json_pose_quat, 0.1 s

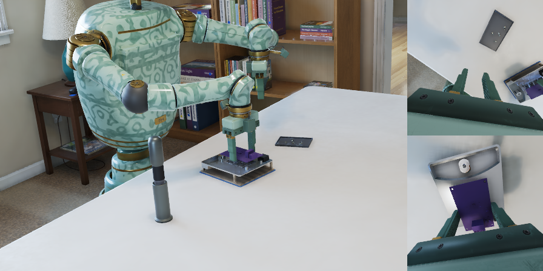R 567 -94 828, -1 1 -100, 17 99 1, 70. L 459 189 923, 0 0 -100, 50 -86 0, 34. Base. Camera 1507 -1424 1476, -59 73 -34, 79 61 -8
{"right": {"position": [0.567, -0.094, 0.828], "rotation": [0.004, -0.083, -0.997, -0.004], "gripper": 0.070}, "left": {"position": [0.459, 0.189, 0.923], "rotation": [0.002, 0.966, 0.260, -0.002], "gripper": 0.034}, "base": [0.000, 0.000, 0.000]}

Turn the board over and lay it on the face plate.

{"right": {"position": [0.567, -0.095, 0.824], "rotation": [0.001, -0.083, -0.997, -0.002], "gripper": 0.064}}
